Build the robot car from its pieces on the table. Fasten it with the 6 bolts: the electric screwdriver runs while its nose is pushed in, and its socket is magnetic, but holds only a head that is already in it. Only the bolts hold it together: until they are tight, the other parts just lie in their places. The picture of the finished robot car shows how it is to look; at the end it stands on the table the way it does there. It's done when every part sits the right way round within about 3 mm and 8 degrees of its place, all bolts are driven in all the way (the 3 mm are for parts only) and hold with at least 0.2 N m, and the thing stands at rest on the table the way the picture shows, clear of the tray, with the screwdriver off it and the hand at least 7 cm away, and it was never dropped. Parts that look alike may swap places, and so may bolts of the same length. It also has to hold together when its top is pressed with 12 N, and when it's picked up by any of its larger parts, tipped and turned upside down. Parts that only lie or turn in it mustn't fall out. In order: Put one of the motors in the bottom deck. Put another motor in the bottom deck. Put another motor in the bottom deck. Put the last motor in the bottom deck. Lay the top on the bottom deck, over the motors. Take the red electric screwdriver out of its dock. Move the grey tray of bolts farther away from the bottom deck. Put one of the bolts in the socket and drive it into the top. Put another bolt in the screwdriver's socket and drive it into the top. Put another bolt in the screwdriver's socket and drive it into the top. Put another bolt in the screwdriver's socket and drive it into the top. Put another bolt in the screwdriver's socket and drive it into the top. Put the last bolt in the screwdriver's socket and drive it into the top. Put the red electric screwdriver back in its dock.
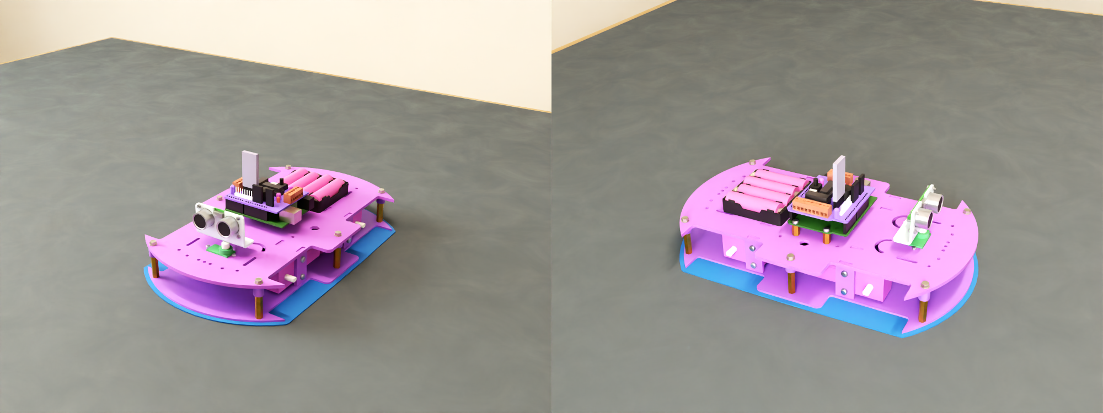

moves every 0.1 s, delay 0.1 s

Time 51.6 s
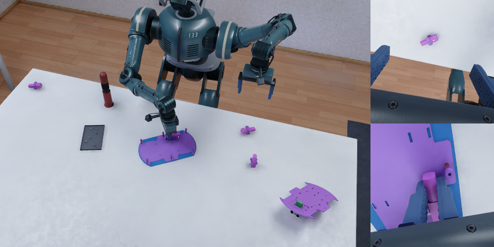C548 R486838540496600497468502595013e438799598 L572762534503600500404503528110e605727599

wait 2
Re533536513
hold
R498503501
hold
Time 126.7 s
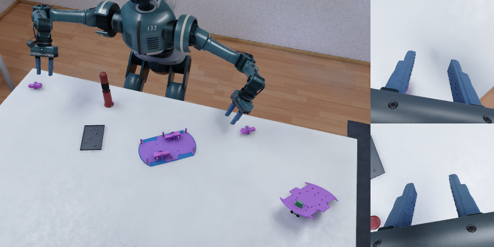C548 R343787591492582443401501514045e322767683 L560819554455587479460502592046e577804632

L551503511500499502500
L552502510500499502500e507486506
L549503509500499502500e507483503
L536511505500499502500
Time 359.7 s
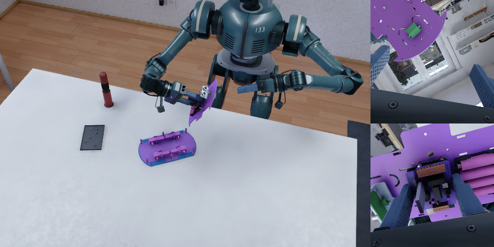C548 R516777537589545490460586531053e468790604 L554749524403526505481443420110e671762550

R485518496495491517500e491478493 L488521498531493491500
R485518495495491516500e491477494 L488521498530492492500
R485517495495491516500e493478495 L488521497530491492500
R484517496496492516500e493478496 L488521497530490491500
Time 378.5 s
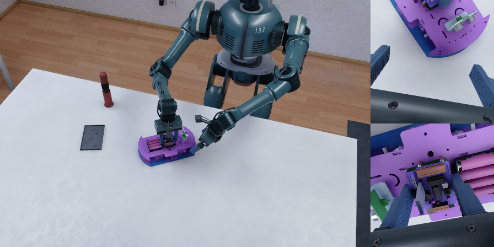C548 R484828529502600496405500469053e474790598 L517813515452585521543502590110e604750541

R501501499500500501500
hold
R500501500501500500500
R500500501
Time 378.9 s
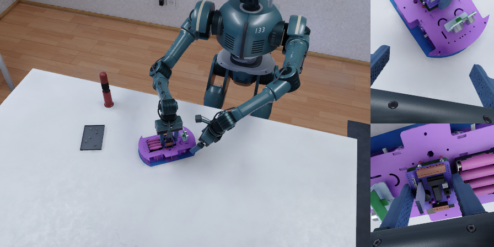C548 R484828528501600496405499469053e474790598 L517813515452585521543502590110e604750541

R500500501500500499500
R500501501500500498500
R500501501500500499500
R500501500500500500500
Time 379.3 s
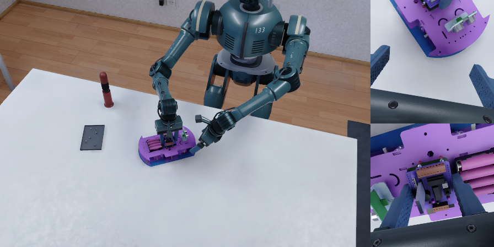C548 R484828529502600496405500469053e474790599 L517813515452585521543502590110e604750541

hold
R500501499501500501500
hold
R500501499501500500500
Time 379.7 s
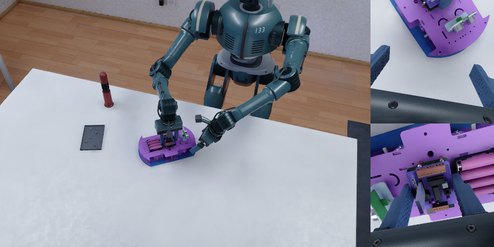C548 R484828529501600496405500469053e474790598 L517813515452585521543502590110e604750541

R500501500500500499500
hold
R499500500499500499500
hold
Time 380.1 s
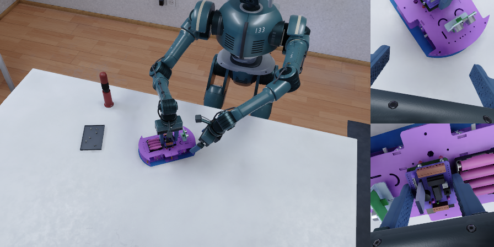C548 R484828529501600496405500469053e474790598 L517813515452585521543502590110e604750541

R499501500
R500501500500500501500
hold
R500501500500500500500
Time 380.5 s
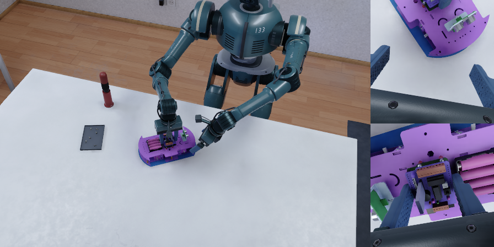C548 R484828529501600496405500470053e474790598 L517813515452585521543502590110e604750541

hold
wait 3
Re511511499
hold
hold
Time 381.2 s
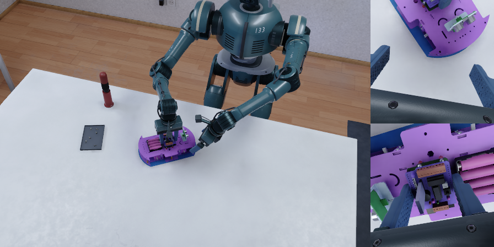C548 R484828529502600496405500470053e475792598 L517813515452585521543502590110e604750541

R500500500
hold
hold
hold
R500501500
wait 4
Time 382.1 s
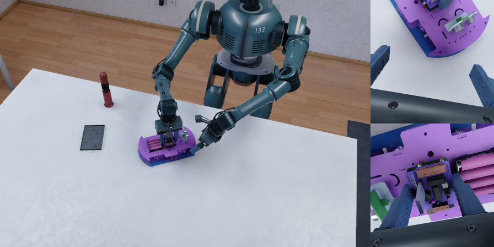C548 R484828529501600496405500469053e476793598 L517813515452585521543502590110e604750541

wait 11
R500501500500500500500
R500501500501499500500
R500502500
R500502500502500500500
hold
R501502500501500499500
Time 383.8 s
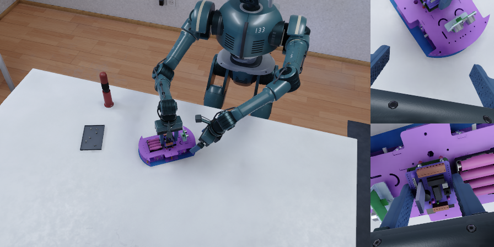C548 R484828529502600497405501469053e477793598 L517813515452585521543502590110e604750541

R501502500500500499500
hold
R500502500500500500500
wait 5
Re504503500
hold
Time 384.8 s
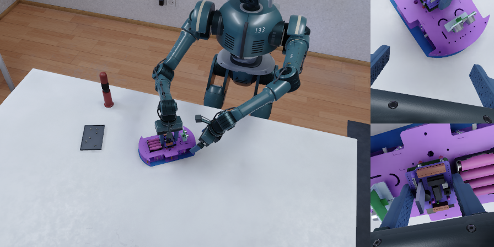C548 R484828529502600498405501469053e477793597 L517813515452585521543502590110e604750541

hold
hold
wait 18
R500502500500500500514
R500502500500500500511
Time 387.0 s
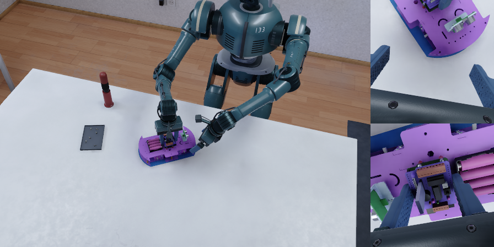C548 R484828529502600498405501469053e478793597 L517813515452585521543502590110e604750541

hold
hold
hold
R500496499
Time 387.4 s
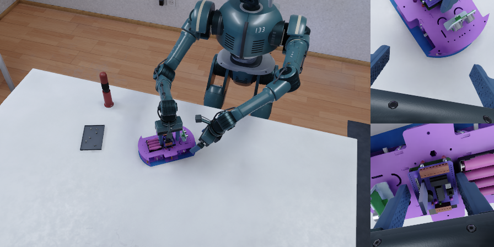C548 R484829529502600498405501469063e478793598 L517813515452585521543502590110e604750541

R500488500500500500517e493491498
R500479500e488484497
R500474500e488481496
R500473500e489481496
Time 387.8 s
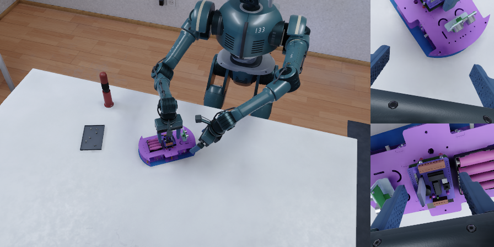C548 R484824529501600498405501469075e475790597 L517813515452585521543502590110e604750541

R500474500e490481496
R499478501
R500485500e494487498
R500492500
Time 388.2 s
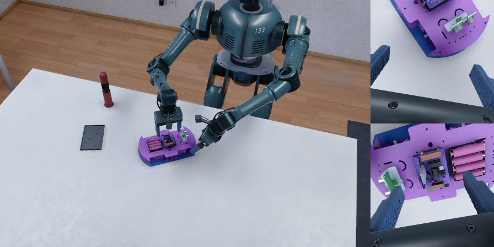C548 R484813529502600497405501469080e471782595 L517813515452585521543502590110e604750541

hold
hold
hold
hold
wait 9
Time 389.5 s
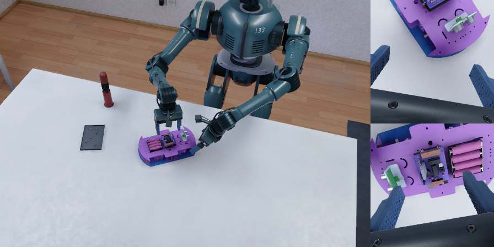C548 R484811529502600498405501469080e470781595 L517813515452585521543502590110e604750541

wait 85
R500499500 L500499500
R500489500e495489499 L500492499
R500476500e491477497 L501483499
R500462500e489466496 L501478499
R501455500e491460495 L501478500
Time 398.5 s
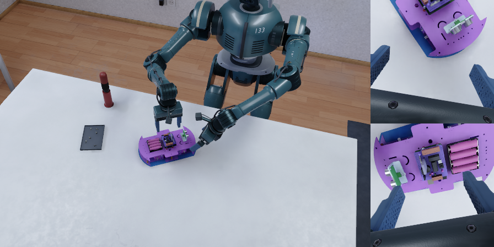C548 R484805529501600498405501469080e468776595 L517809514452585521543502590110e604749541

R501456500e493460496 L500483500
R499463500e495465498 L500489501
R499473500e497474499 L500495501
R500482500
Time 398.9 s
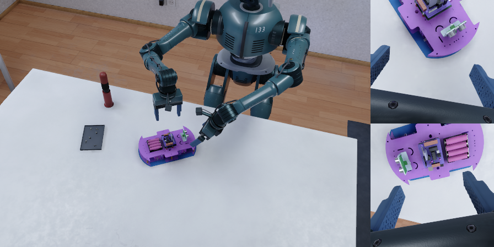C548 R484787529501600497405501469080e465760593 L517802514452585521543502590110e605744541

R500491500
R500497500
hold
hold
hold
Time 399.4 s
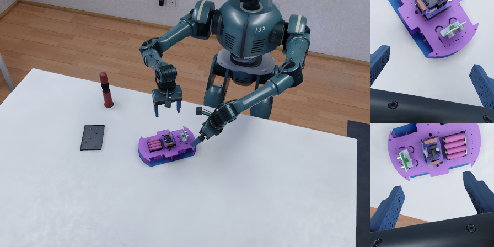C548 R484784529502600498405501469080e465756593 L517802514452585521543502590110e605744541

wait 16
B500498500
B500495500
B500493500
B500491500
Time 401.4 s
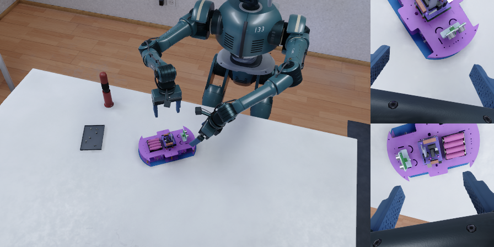C548 R483784529502600498405501469080e464756593 L516802515452585521543502590110e604744541

B500488500
B500485500
B500483500
B500481500
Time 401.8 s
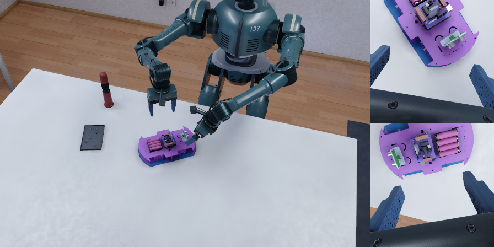C548 R478784531502600498405501469080e460756594 L511802516452585521543502590110e600744543

B500478500
B499476500
B499474500
B499472500
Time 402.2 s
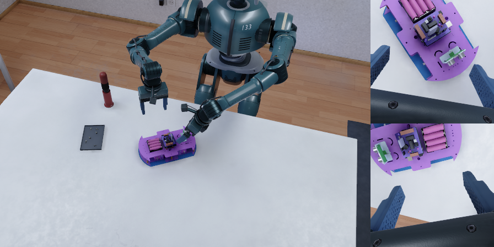C548 R469784534502600498405501469080e451756597 L502802519452585521543502590110e591744546

B500470500
B500469500
B500467500
B499466500
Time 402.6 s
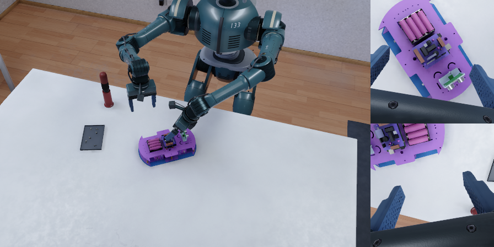C548 R456784537502600498405501469080e439756601 L490802523452585521543502590110e579744549

B499464500
B500463500
B500461500
B499461500
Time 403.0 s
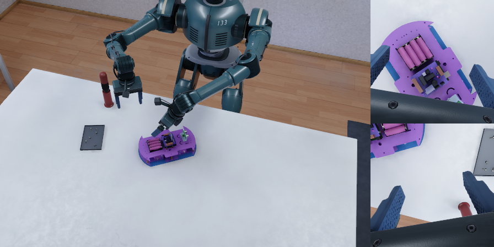C548 R442784542502600498405501469080e425756606 L475802528452585521543502590110e565744554

B499460500
B500460499
B500459499
B499459500
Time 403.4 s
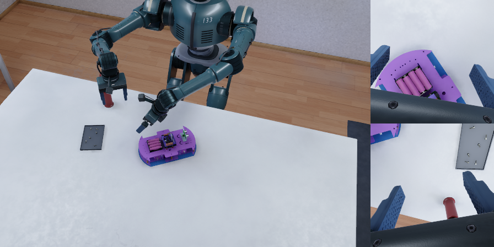C548 R426784547502600498405501469080e409756611 L459802533452585521543502590110e549744559

B499458500
B499458500
B500459500
B500460500
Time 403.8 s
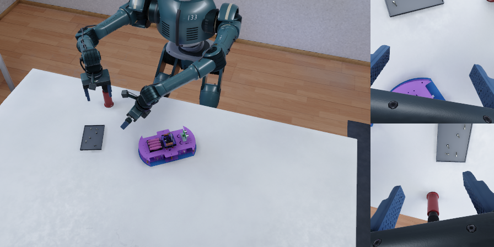C548 R406784554502600498405501469080e388756618 L440802539452585521543502590110e528744566

B500460500
B499460500
B499461500
B499462500
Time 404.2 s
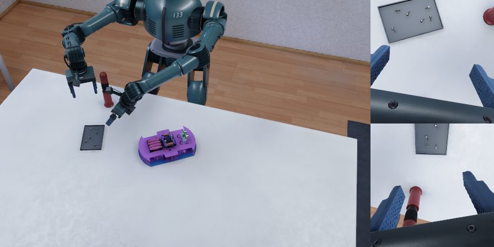C548 R390784559502600498405501469080e372756623 L424802544452585521543502590110e512744571

B500464500
B500465500
B500467500
B499468500
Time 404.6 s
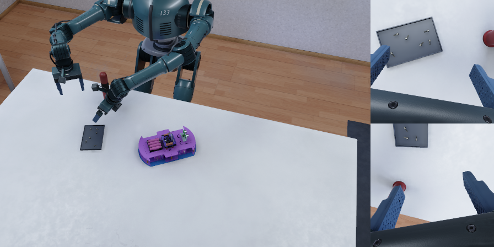C548 R378784563502600498405501469080e361756626 L411802548452585521543502590110e501744574

B499470500
B500471500
B500473500
B500475500
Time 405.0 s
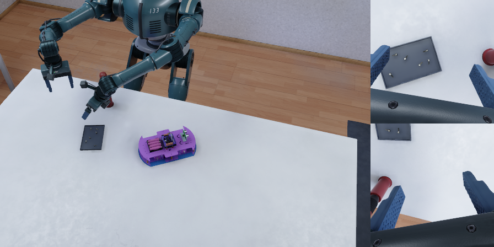C548 R366784567502600498405501469080e349756630 L399802552452585521543502590110e488744578

B499478500
B500480500
B500482500
B500485500
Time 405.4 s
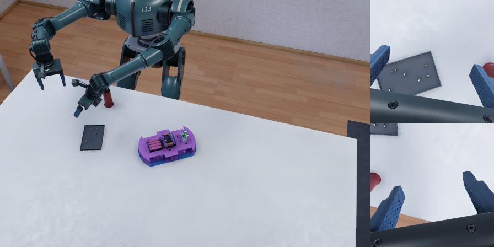C548 R356784570502600498405501469080e337756634 L390802555452585521543502590110e477744582

B499487500
B500490500
B500492500
B500495500
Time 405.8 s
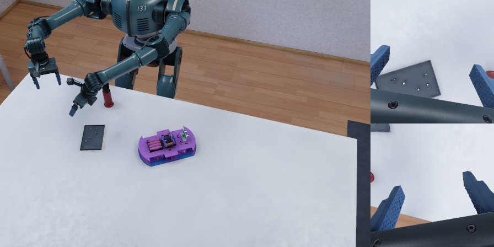C548 R352784571502600497405501469080e334756635 L386802557452585521543502590110e474744583

B500497500
B500499494
B500500479
B500500461
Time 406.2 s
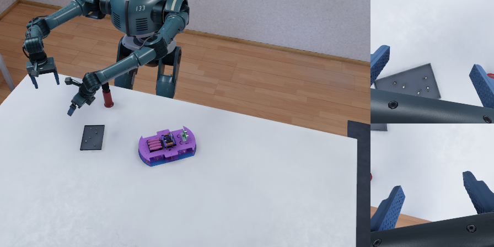C548 R350784572502600498404501470080e332756636 L383802557452585522544502590110e472744583

B500500447
B500500444
B500500450
B500500465
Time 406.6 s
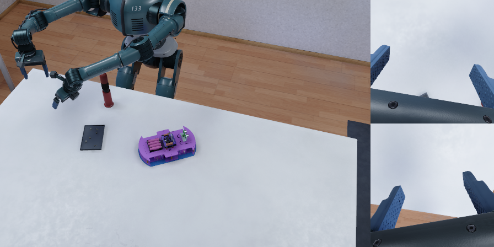C548 R334784588501600497401501485080e326756652 L365802568456585529557502582110e458744581

B500500484
hold
hold
hold
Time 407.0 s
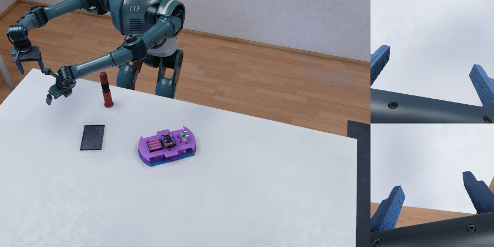C548 R330784593501600497401501489080e324756660 L360802572457585530560502580110e451744580

hold
hold
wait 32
Le497491503
Le494484506
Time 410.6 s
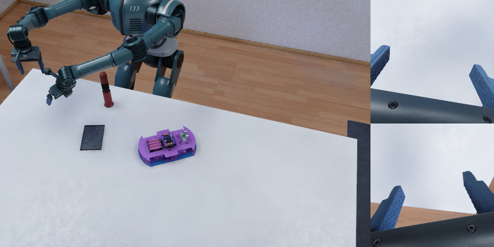C548 R330784593501600497401501489080e325756659 L360802572457585531560502580110e451744580

Le493482507
Le492484508
Le492485509
Le491487509
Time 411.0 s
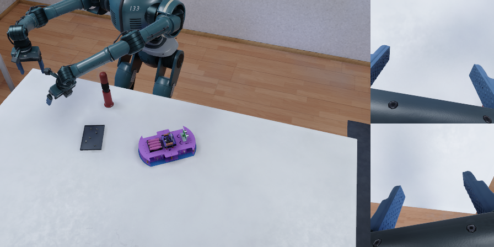C548 R330784593501600497401501489080e325756659 L360802572457585530560502580110e448737583

Le491487510
R498500503498502500500 L497496501501499502460
R493501511493505501500e486501523 L488485506504497508500
R488501521487510502500e475499545 L478472509508494514500
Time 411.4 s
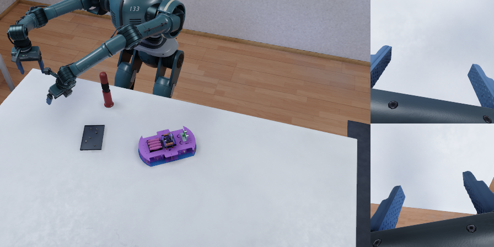C548 R329784594501600495400500491080e324757660 L359801572455584531560502580101e445732586

R483502531481514502500e470499565 L470461513511491520500
R480503537478516502500 L466453514513489523500
R479501539477517501500 L466446510514486524500
R481501536478516501500 L469445506516484523500
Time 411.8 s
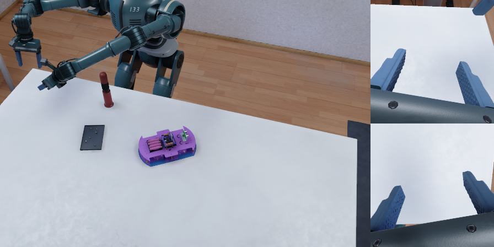C548 R323786607493595468401497512080e314757685 L346784578429561535547504588070e451731583

R483501531481513502500 L475447499517481522500
R486502524486510502500 L481449493517478519500
R490501516491507501500 L488455487518476515500
R494501509494505500500 L494462483518475511500
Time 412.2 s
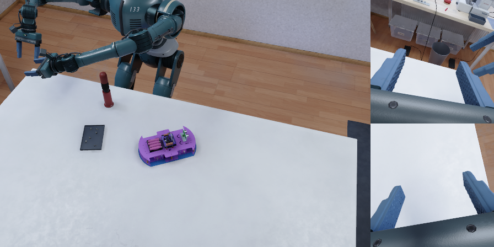C548 R316787619483583448405499531080e312758713 L337763577407530521520491598070e457733579

R497501504 L501473480519474506500
L507482480519474501500
L514494481519475496500
L520505486519476491500
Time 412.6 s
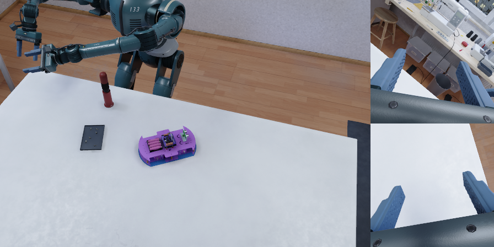C548 R315787620481581445406501534080e313757718 L339753570403522492484464592070e463730578

L527515492519477486500
L529519498516481485500
L523516500510488488500e496461526
L515512501506494491500
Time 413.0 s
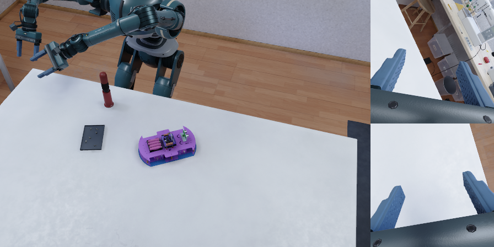C548 R315787621481581445406501534080e313757718 L349758568415543472451450571070e464710587

L511509503505496493500
L511509504504497494500
L511508504504497494500
L511509503504496493500e487479529
